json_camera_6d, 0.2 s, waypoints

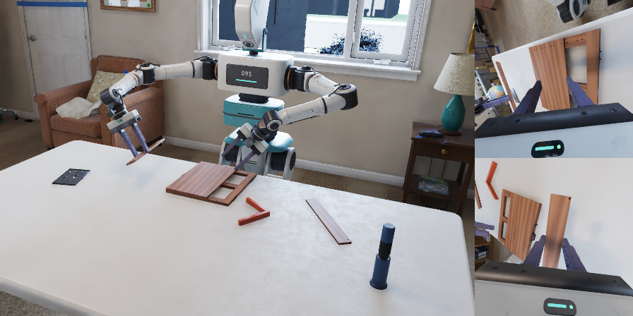R -397 -23 1764, 45 87 19, -87 37 32, 44. L -27 10 1761, -62 60 51, 68 73 -3, 66. Base. Camera 767, 3 -93 -37
{"right": {"position": [-0.397, -0.023, 1.764], "rotation": [-0.207, 0.309, -0.928, -0.871, 0.373, 0.319], "gripper": 0.044}, "left": {"position": [-0.027, 0.010, 1.761], "rotation": [0.387, -0.333, 0.860, 0.684, 0.729, -0.026], "gripper": 0.066}, "base": [0.000, 0.000, 0.000]}

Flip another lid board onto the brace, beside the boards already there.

{"right": {"position": [-0.348, -0.038, 1.750], "rotation": [-0.242, 0.309, -0.920, -0.768, 0.519, 0.376], "gripper": 0.031}, "left": {"position": [-0.024, -0.019, 1.761], "rotation": [0.387, -0.333, 0.860, 0.521, 0.848, 0.094], "gripper": 0.066}, "base": [0.000, 0.000, 0.000]}
